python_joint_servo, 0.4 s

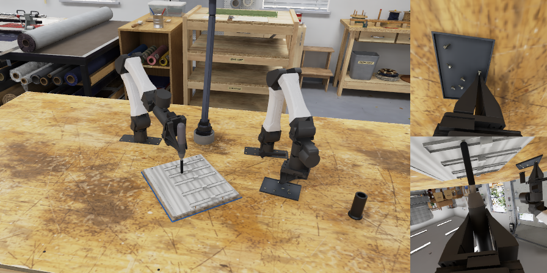R joints 46 -23 148 -17 90 0, 320 -34 139, 66 68 -31, -72 70 1, 31. L joints -23 4 126 51 90 50, 290 361 15, 0 0 -100, -96 29 0, 2. Camera 1373 222 798, -86 -14 -49, -17 99 2
right.servo_j([0.795, -0.393, 2.578, -0.299, 1.566, 0.004])
right.gripper.move(0.031)
left.servo_j([-0.401, 0.064, 2.195, 0.887, 1.573, 0.880])
left.gripper.move(0.002)

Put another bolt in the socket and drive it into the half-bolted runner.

right.servo_j([0.795, -0.424, 2.521, -0.220, 1.569, 0.003])
right.gripper.move(0.027)
